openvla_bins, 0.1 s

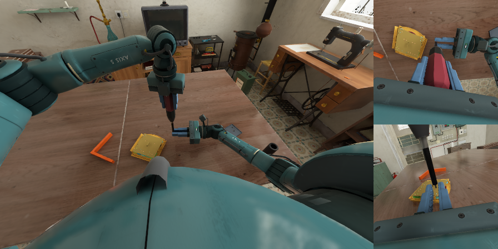R -60 39 612, -100 2 -2, -2 -77 63, 12. L -65 -74 474, -1 64 77, 99 12 -9, 33. Base. Camera 579, 0 -63 -77

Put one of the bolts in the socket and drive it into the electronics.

128 128 128 128 128 128 39 128 128 128 128 128 128 0 128 128 128
